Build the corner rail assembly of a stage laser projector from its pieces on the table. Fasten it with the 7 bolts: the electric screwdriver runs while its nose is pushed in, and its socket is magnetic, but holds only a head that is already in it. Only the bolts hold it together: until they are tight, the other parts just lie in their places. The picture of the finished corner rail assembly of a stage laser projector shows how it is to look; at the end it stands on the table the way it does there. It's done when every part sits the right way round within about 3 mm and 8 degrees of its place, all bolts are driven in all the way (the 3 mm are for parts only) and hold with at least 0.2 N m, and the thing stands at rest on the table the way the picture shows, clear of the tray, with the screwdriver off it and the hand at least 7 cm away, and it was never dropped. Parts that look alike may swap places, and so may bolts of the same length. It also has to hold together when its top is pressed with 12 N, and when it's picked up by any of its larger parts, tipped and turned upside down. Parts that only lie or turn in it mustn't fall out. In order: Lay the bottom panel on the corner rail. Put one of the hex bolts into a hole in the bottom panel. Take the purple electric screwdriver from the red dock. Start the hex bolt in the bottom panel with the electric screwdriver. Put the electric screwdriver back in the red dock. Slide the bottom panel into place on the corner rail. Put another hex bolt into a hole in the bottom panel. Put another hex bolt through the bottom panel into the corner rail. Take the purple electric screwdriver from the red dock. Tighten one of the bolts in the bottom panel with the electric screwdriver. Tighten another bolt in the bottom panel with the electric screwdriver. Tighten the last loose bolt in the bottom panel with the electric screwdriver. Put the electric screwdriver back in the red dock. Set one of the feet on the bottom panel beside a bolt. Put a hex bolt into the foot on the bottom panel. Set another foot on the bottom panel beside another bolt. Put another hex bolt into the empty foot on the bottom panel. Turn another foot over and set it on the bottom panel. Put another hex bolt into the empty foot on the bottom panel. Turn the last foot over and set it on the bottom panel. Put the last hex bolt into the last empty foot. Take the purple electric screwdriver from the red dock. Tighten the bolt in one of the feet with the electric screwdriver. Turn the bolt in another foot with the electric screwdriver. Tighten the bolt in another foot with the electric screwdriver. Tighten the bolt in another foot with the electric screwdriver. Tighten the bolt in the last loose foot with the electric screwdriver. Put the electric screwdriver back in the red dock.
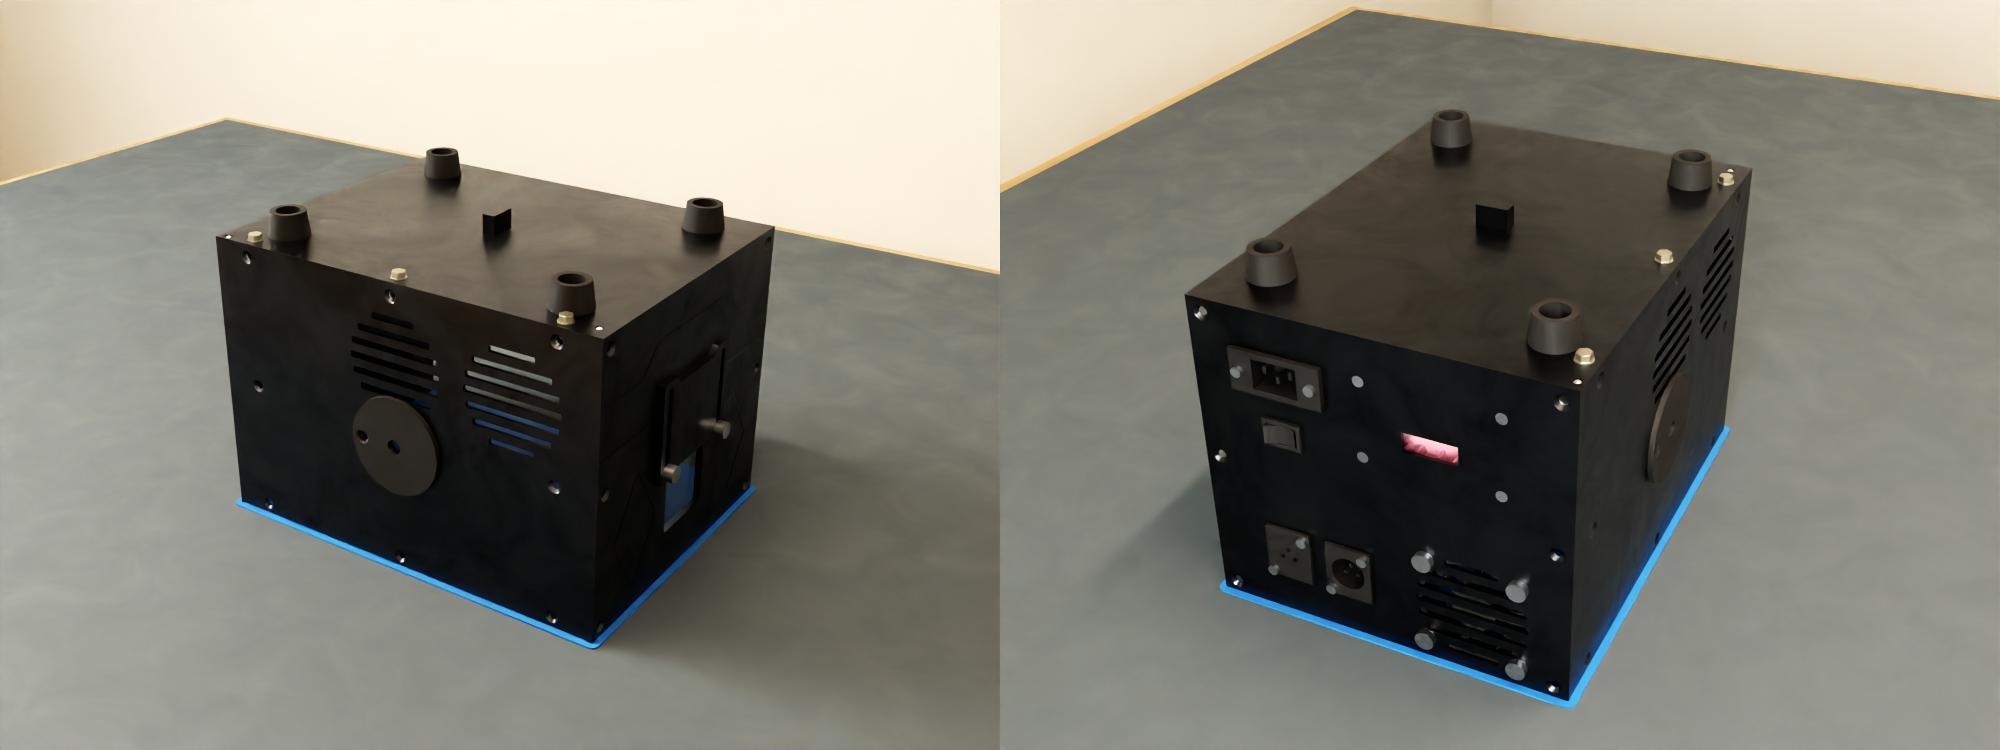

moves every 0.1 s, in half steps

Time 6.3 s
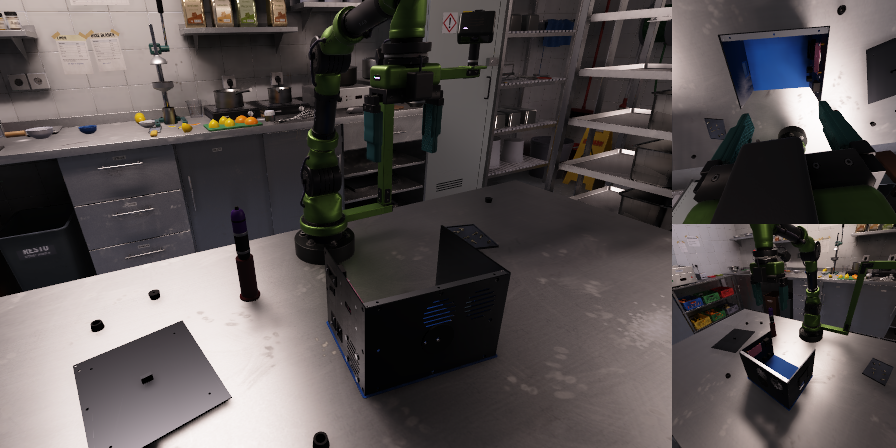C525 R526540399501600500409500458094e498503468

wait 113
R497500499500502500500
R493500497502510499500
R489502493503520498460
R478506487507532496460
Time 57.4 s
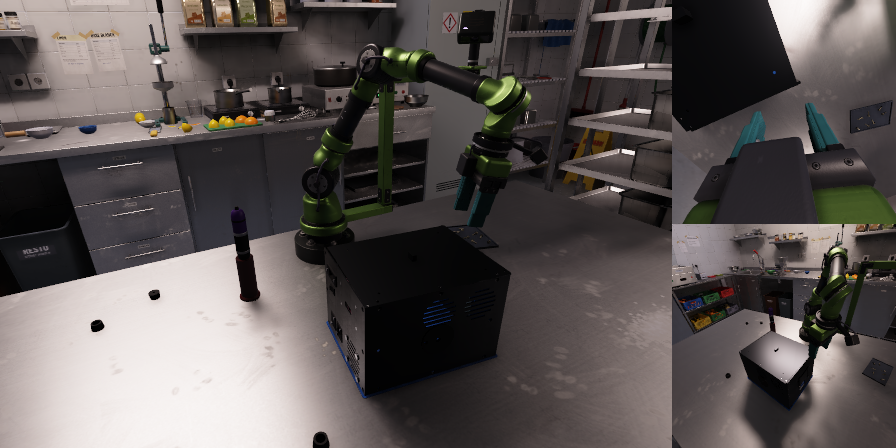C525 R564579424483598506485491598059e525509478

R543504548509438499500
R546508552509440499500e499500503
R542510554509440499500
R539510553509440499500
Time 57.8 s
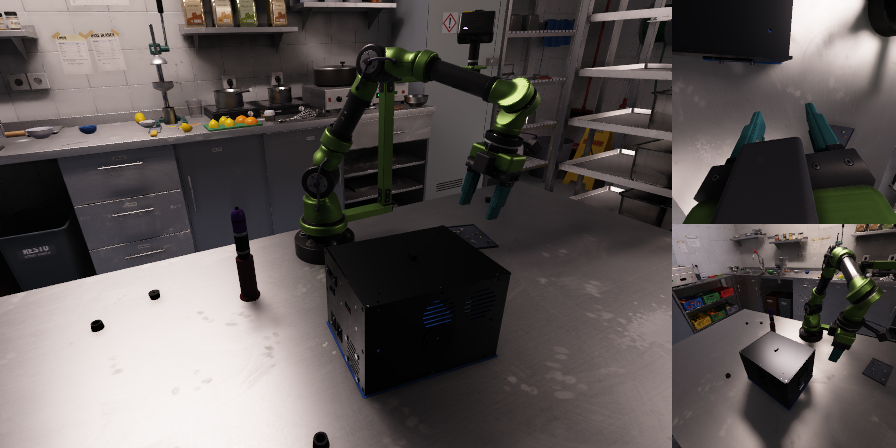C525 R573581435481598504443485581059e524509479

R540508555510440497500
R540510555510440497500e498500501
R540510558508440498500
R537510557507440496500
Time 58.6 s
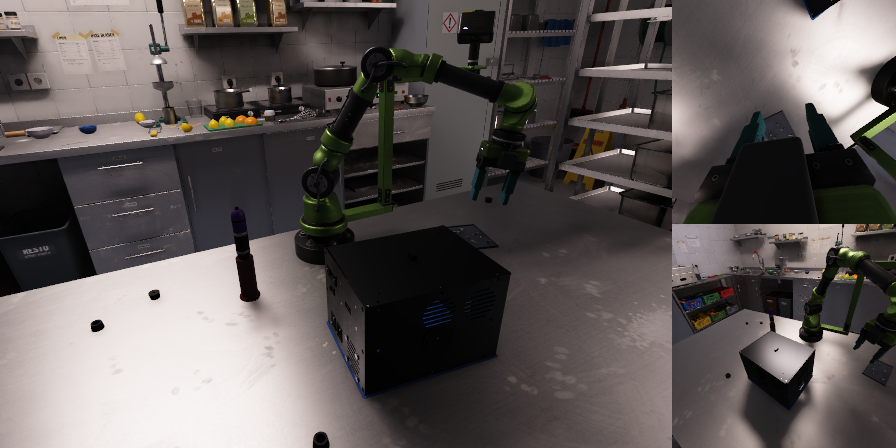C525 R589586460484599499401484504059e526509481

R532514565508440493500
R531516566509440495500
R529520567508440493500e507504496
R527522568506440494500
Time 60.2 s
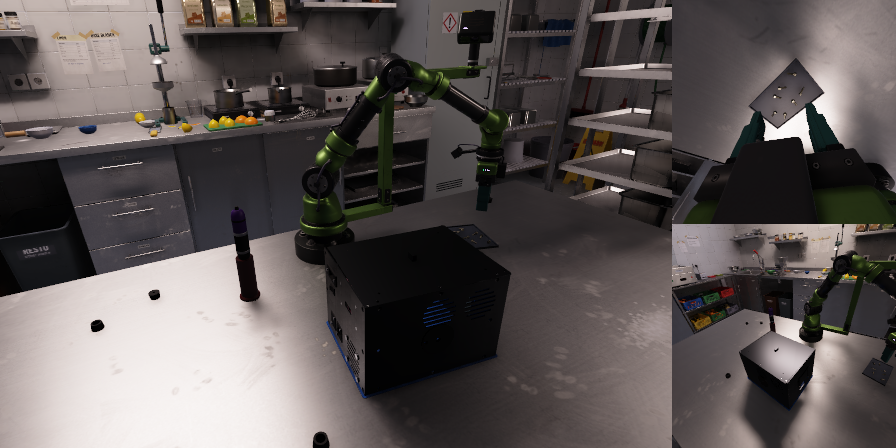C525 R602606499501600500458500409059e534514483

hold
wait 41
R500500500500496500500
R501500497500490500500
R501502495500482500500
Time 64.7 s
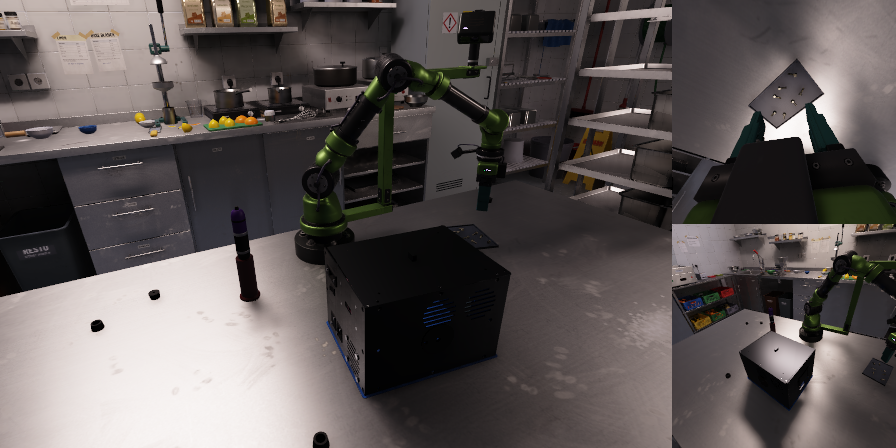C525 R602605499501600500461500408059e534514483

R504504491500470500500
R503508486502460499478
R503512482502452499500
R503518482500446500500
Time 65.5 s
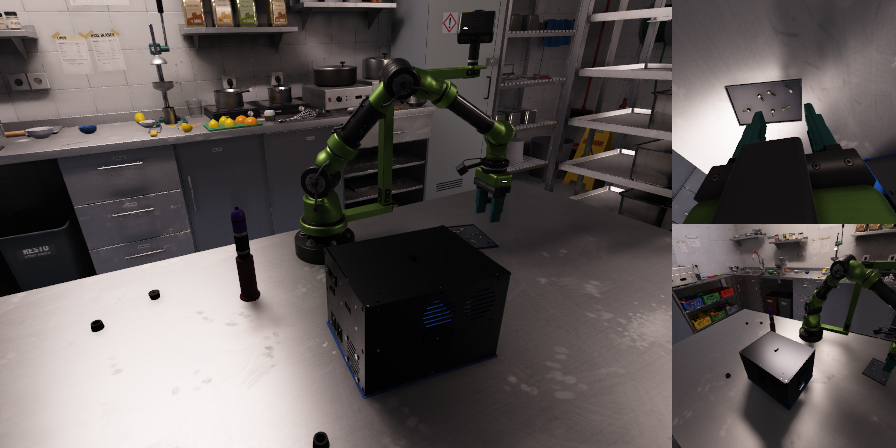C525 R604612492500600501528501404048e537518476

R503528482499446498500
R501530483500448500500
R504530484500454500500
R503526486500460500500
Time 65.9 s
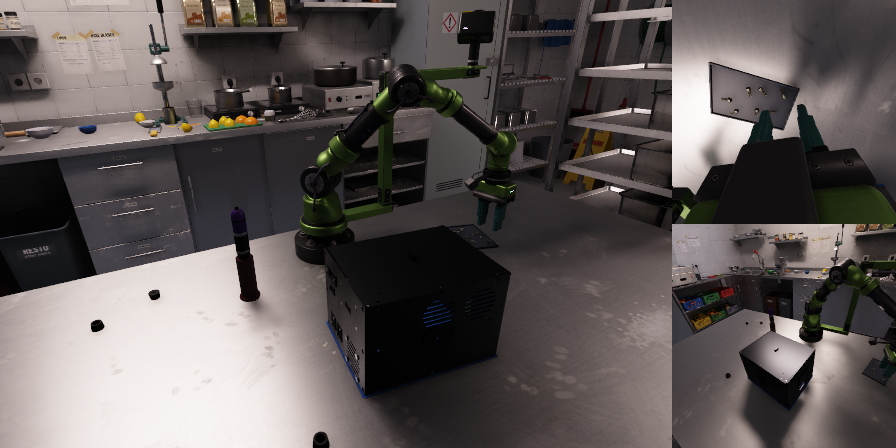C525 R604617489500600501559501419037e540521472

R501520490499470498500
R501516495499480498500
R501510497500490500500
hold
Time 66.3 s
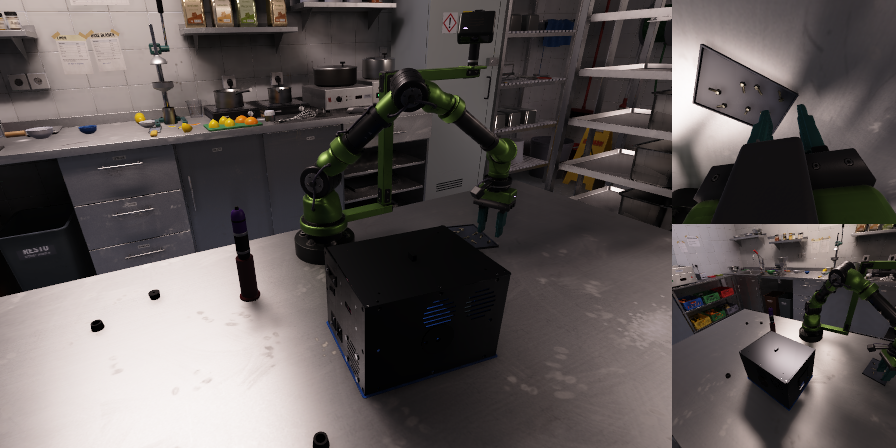C525 R605621487501600501574500433037e541523470

R499500498
hold
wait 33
R500502500500498500478
R501504502
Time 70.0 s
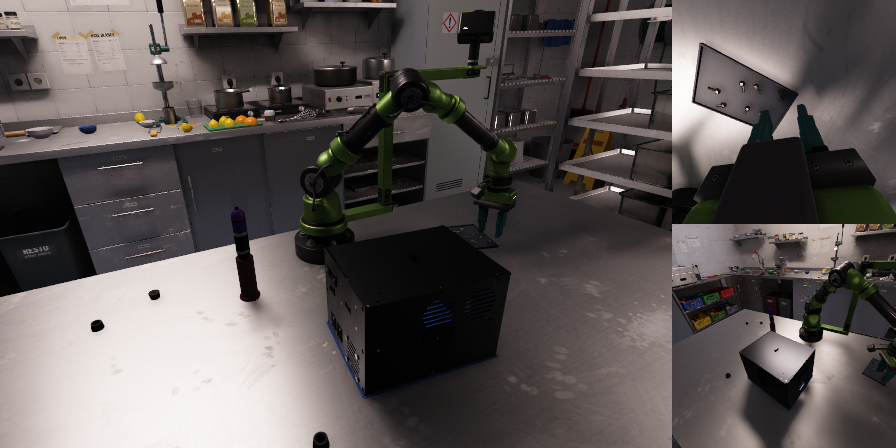C525 R605621487500600501574500432037e541523470

R501506502
hold
R500506500500496500500
R498516501500492500500
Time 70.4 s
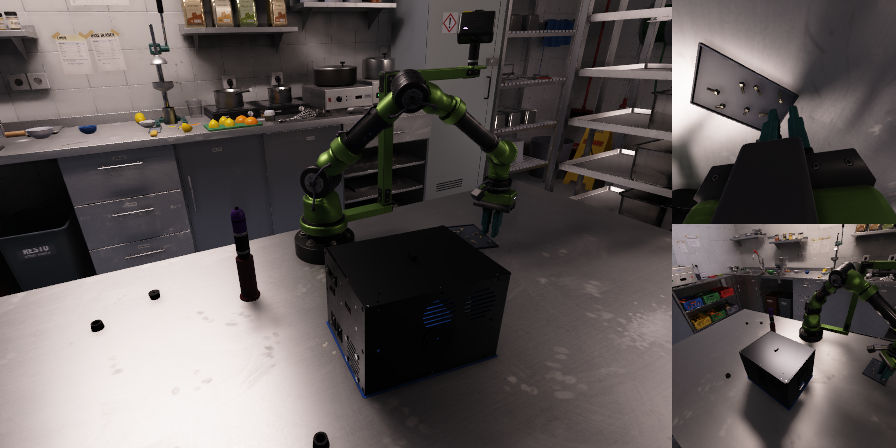C525 R605623487500600501575500434015e541523470

R497524502500492500500
R498526504500492500500
R499524503
R500518500
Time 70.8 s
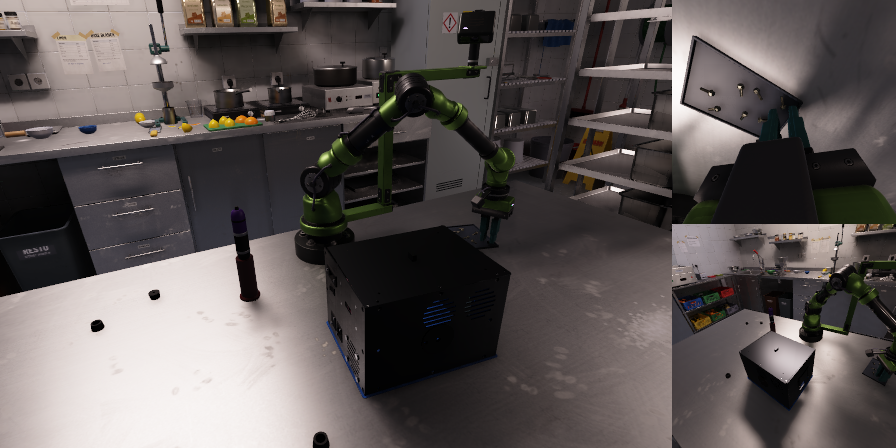C525 R605628488500600501578500438015e543526469

R500512500
R500510500
R500508500
hold
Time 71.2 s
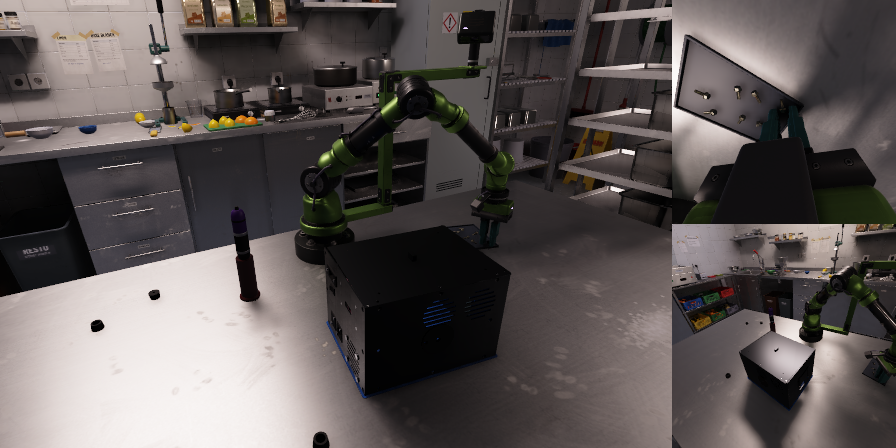C525 R605630488500600501578500438015e544526469

R500504500
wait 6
R500502500
R500500500500500500485
hold
hold
hold
hold
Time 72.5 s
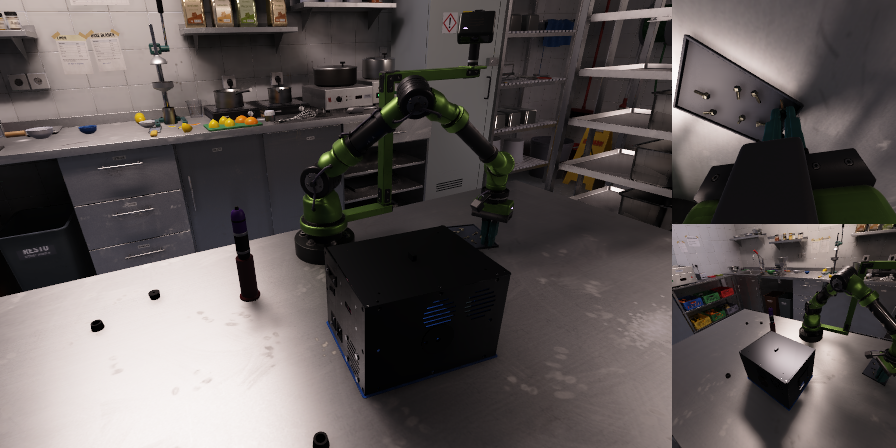C525 R605630488500600501578500438008e544526469

hold
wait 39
R500494500
R499486498
R499476494500502500500
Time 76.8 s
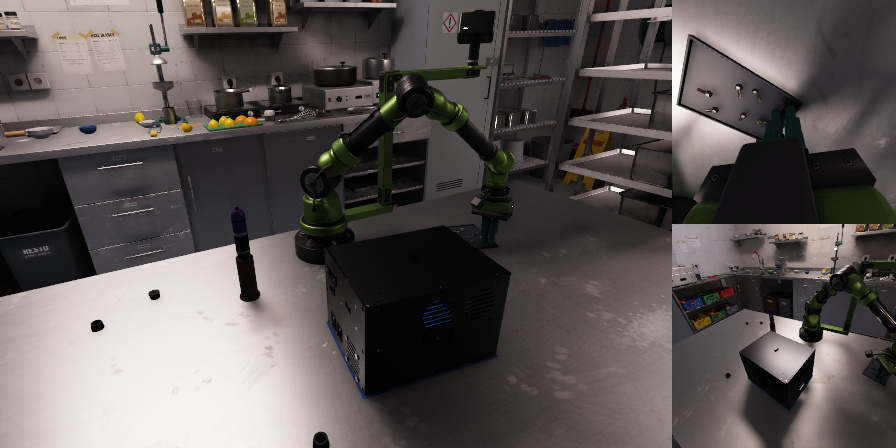C525 R604628487500600501578500438008e544526469

R497462488499504498500
R496448479500512496500e468474489
R492440467502524492500
R489436455503534489500
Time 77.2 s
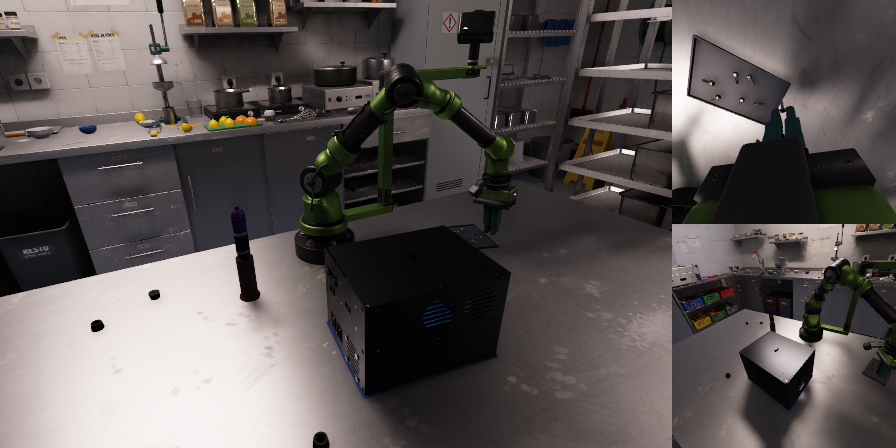C525 R603617482505600501570497428008e537520468

R488436446504542488500
R484440439505548485500
R479444435508552483500
R477448432510554482500
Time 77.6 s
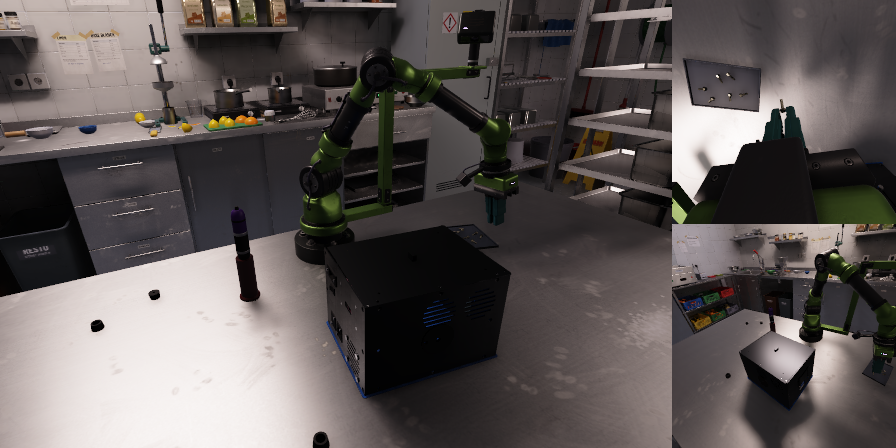C525 R600604469517598502539495408008e523511467

R477454432510554482500
R475460431513552483500
R475464431515552482500
R472466431516552483500
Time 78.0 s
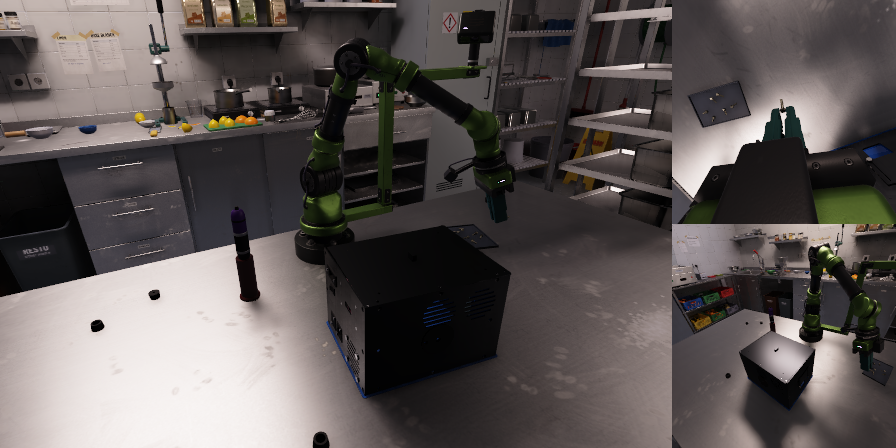C525 R595596456530596503506501400008e511506469

R470468432517552482500
R467470431520552483500
R465472430522550482500
R463474431525550483500
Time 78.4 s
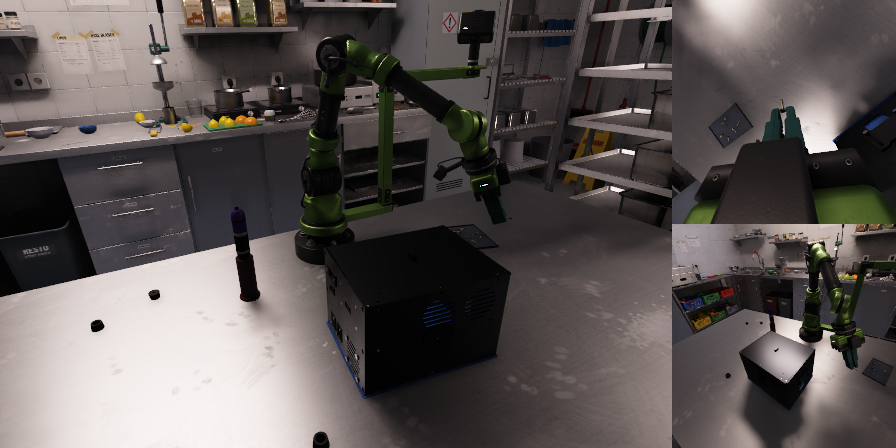C525 R588589439544590503465520408008e503503471

R461474432526550482500
R461476435527548483500
R458478434529546482500
R456478435531546481500
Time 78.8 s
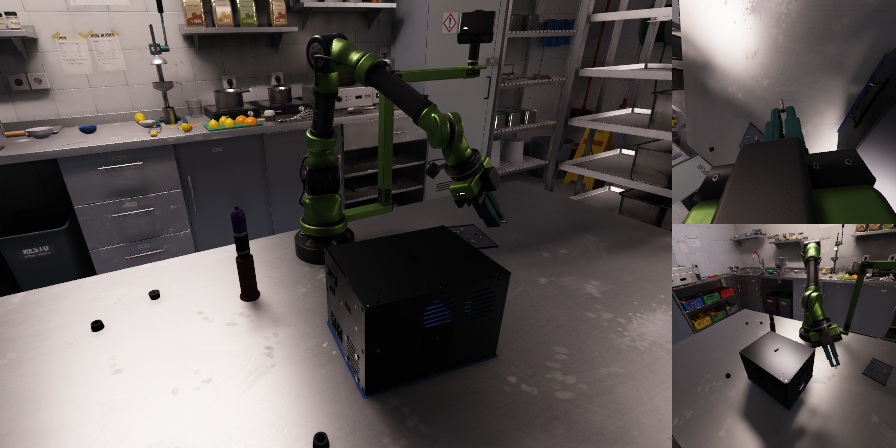C525 R580584426555584503443540429008e498502472

R456480435532546483500
R454482436534544482500
R450486437536542483500
R448486441536540483500
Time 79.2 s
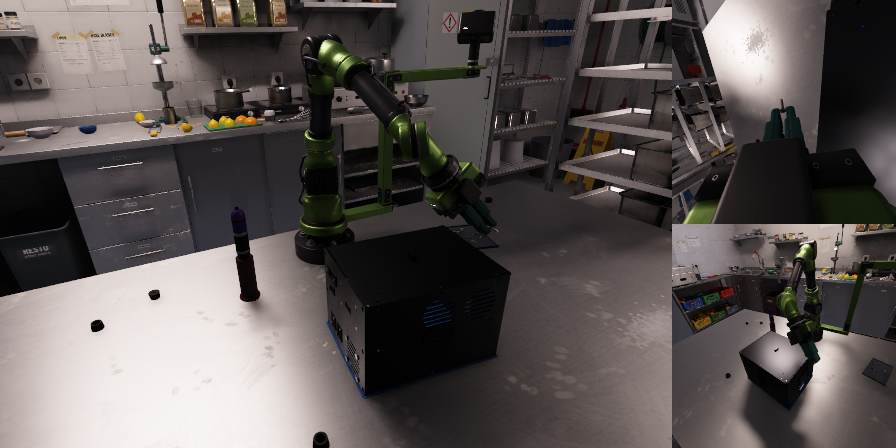C525 R570580413566575504431562463008e494503468

R449486442539540483500
R446486442539540483500
R444486443541538482500
R443486445542536481500
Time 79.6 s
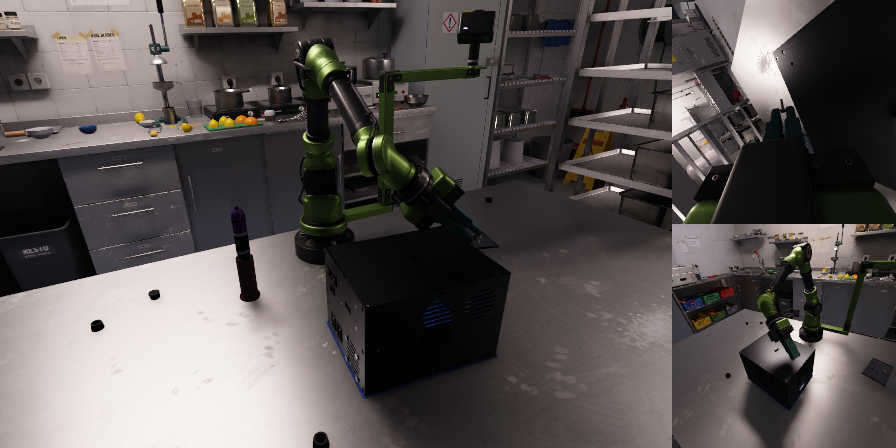C525 R558577399577564504436577509008e491505462

R442488446543534483500
R440492447546532484500
R441492449546532484500
R440492452548530483500
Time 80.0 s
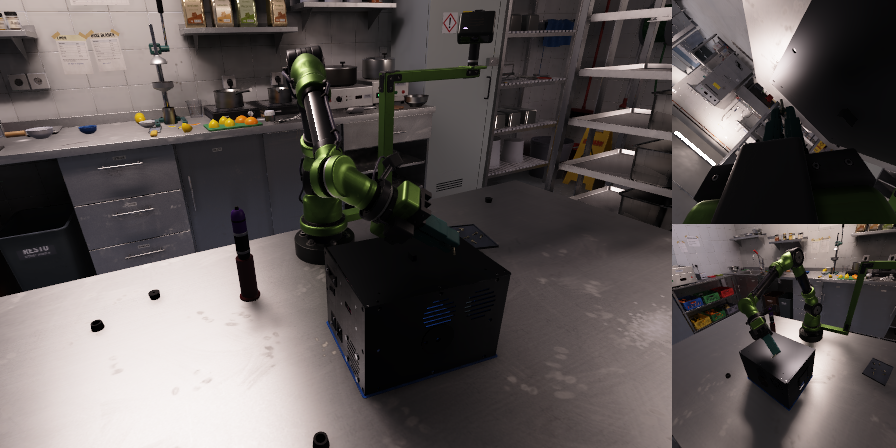C525 R545575387585553504452573549008e486509454

R439494453548528483500
R438496456550526482500
R440498459550526482500
R438500460551524483500
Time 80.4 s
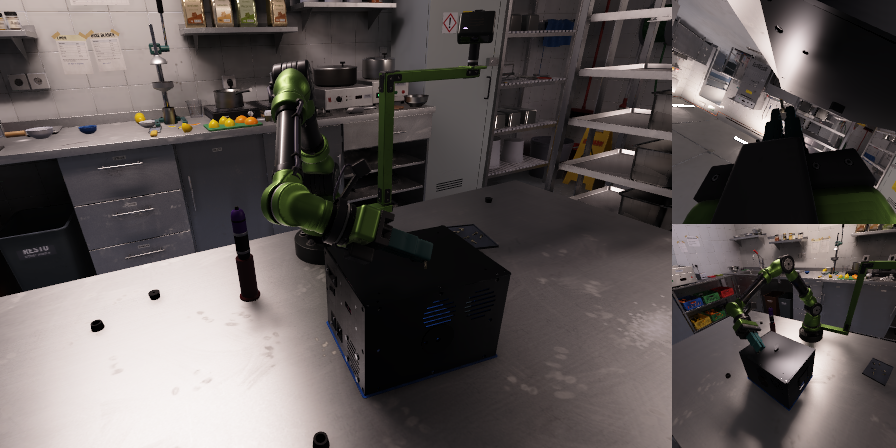C525 R532574378592540504473553580008e480515445

R439502462552522482500
R440504464552518482500
R445508468551516483500
R447510471547514485500
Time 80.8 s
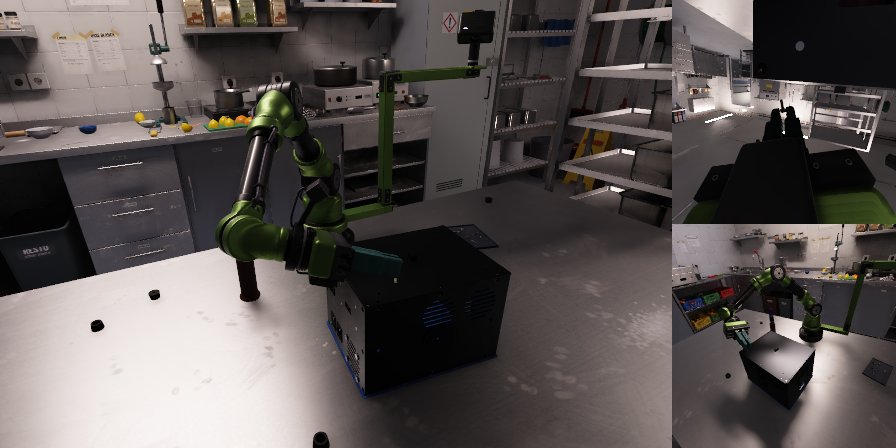C525 R520575370596527505489521597008e474523436

R456512478539512488500
R466512483530508491500
R479510489519506493500
R489506493510504497500
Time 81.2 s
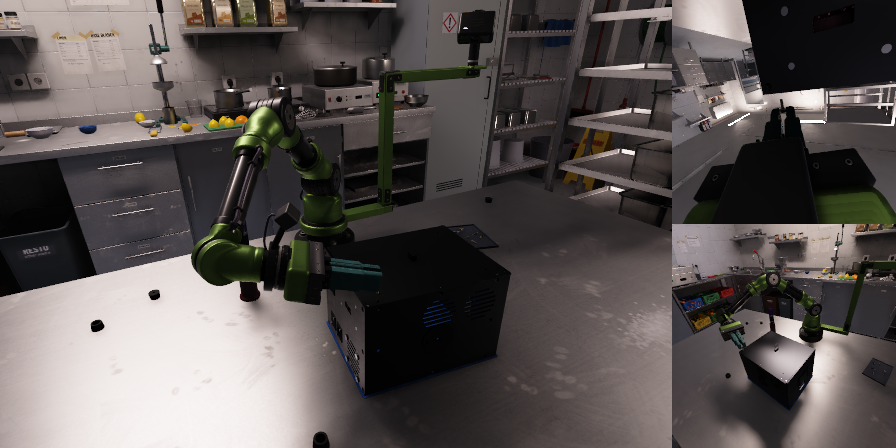C525 R513577367598520504495502600008e470529432

hold
R499500498502500499500
hold
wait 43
R500502500
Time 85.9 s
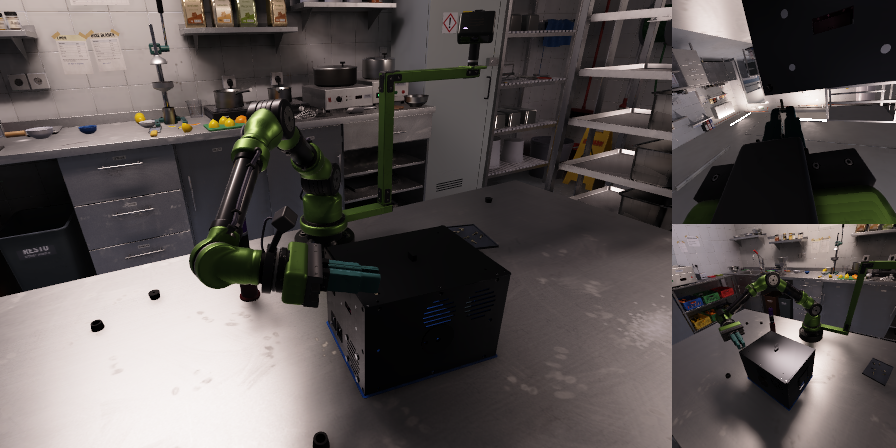C525 R513578367598519504496500600008e470530431

R500506500
R502510499
R503512498
R502510499
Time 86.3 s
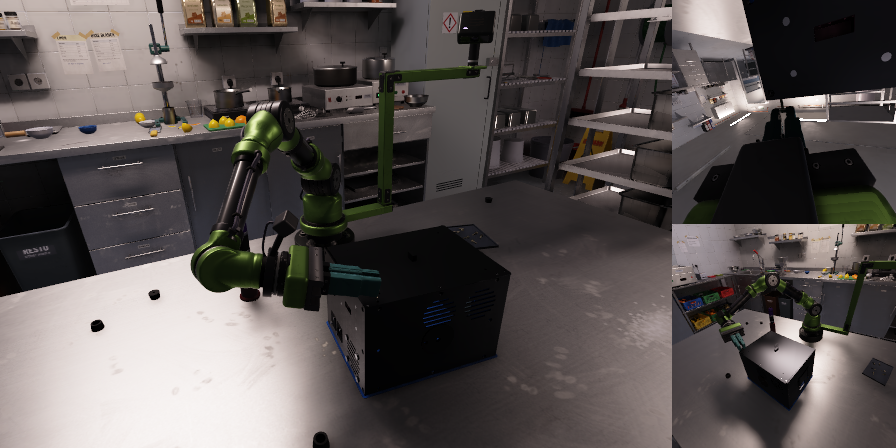C525 R513579366598519504496500600008e470531431

R499508498
R500506500
R500506500
hold
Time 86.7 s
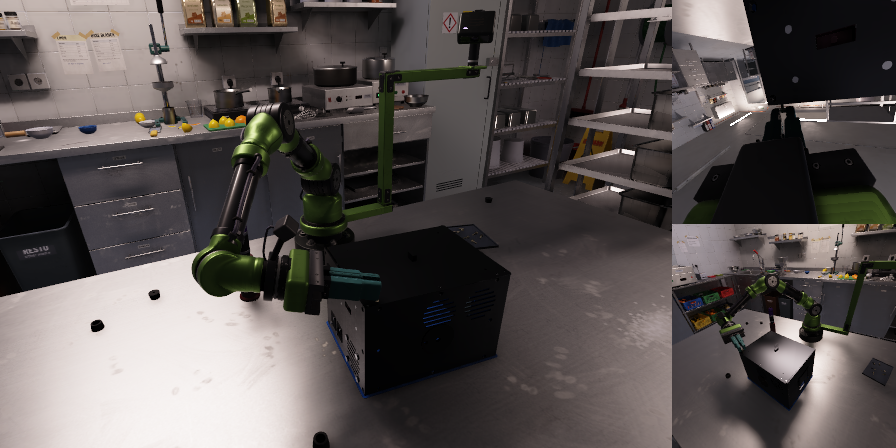C525 R513580366598519504496500600008e470532430

R500506500
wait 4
R500506500499500503500
hold
R500504500
R503504501
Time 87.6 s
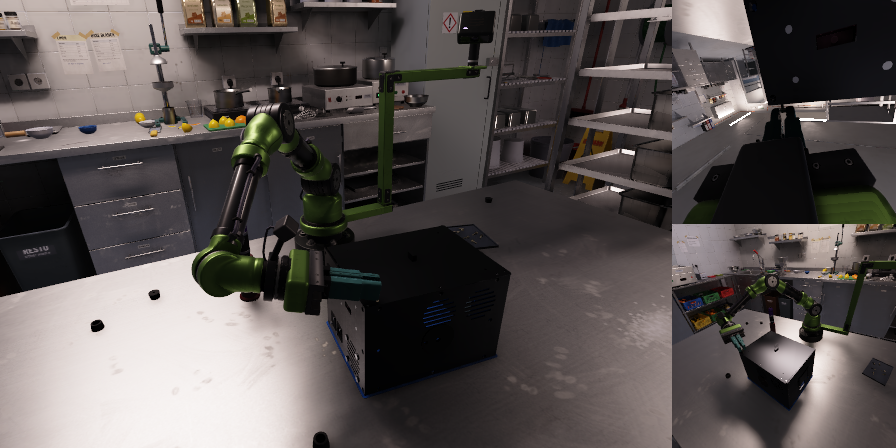C525 R513580366598519504496501600008e470532430

hold
R503502501
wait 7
R500500500
hold
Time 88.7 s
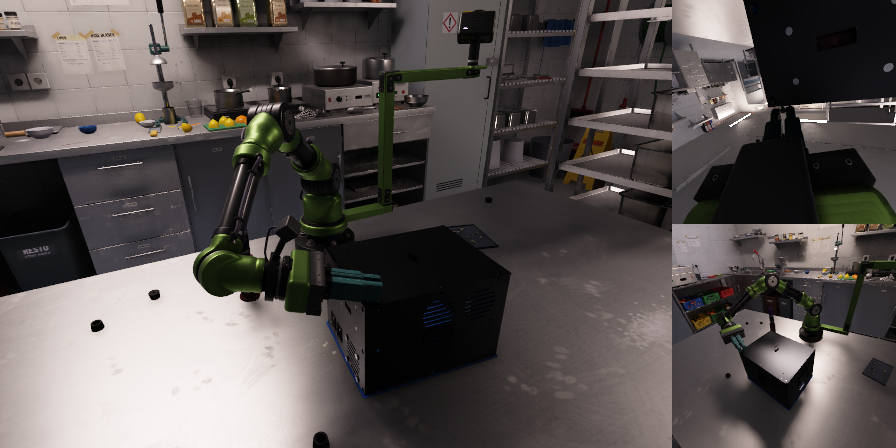C525 R514581366598520504496501600008e470531430

R500502500
R500506500
R500508500
hold
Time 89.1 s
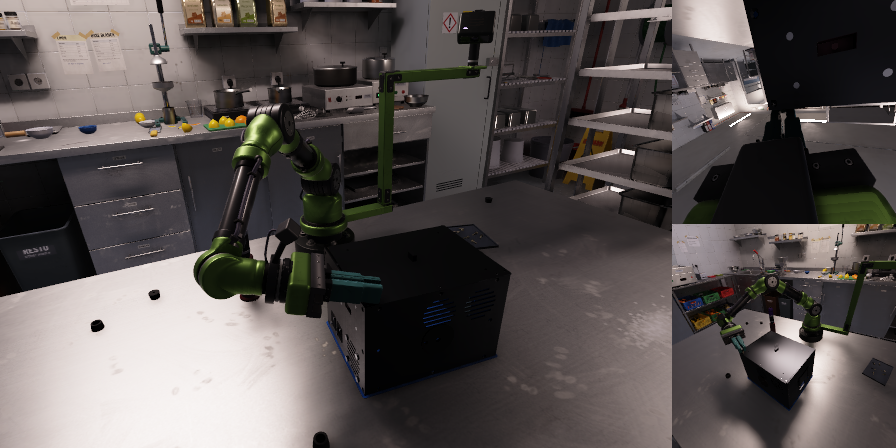C525 R514582366598520504496501600008e470532430

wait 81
R500500500500500500514
R500500500500500500508
hold
hold
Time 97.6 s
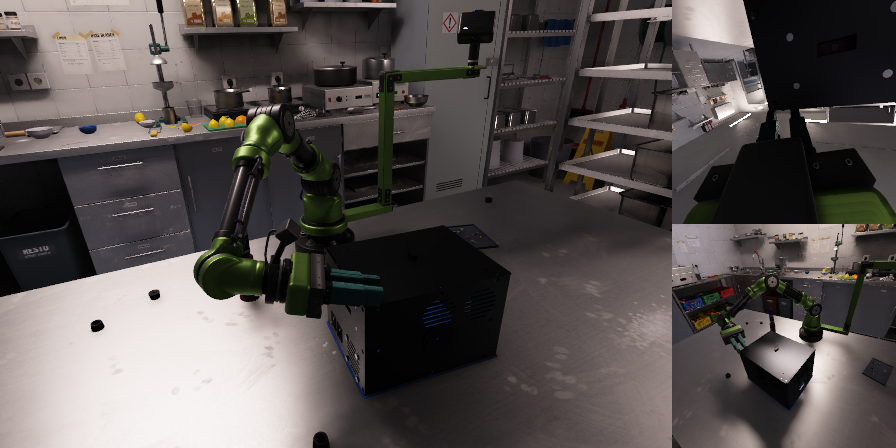C525 R514582366598520504496501600022e470532430

hold
hold
R496496500
R492492502501500502500
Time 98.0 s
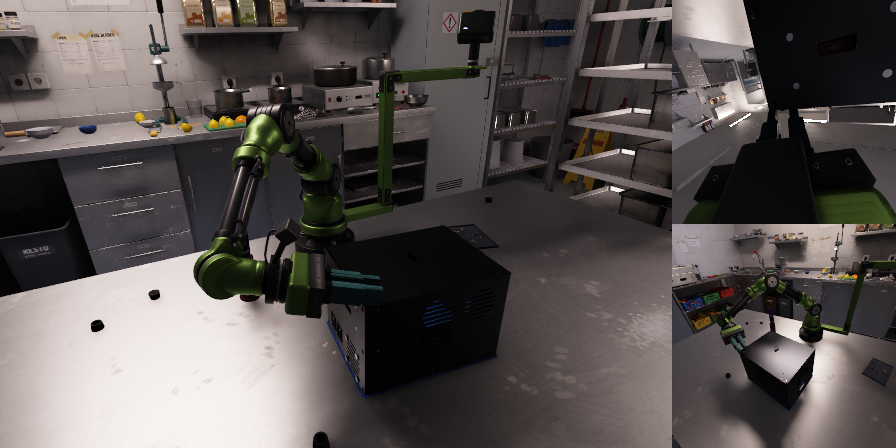C525 R513582366598520504496501600016e470532430

R487484506501498506500
R478478513505496511500
R466474525507494519540
R456474539510492532540
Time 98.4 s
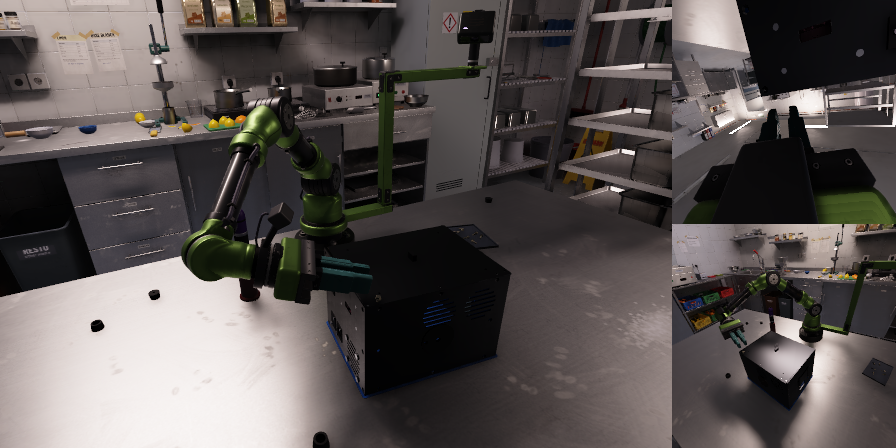C525 R510578368596526507494498600016e470528433

R446478549512490542540
R440482560511490549540
R436486567512490554533
R436490572511492557500
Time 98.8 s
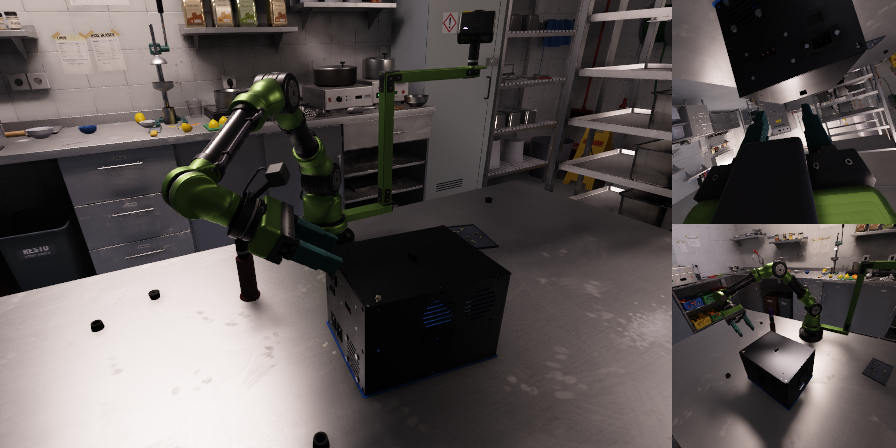C525 R496573381580558516490487599056e473518443

R434492573509492558500
R435494574506494557500
R437496578505496558500
R438498580503498559500
